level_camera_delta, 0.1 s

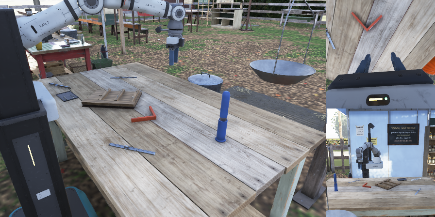R 51 282 1122, -3 100 0, 34 1 94, 56. Base. Camera 578, 0 44 90, 100 0 0

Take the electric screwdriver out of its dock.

R523497486500504497500
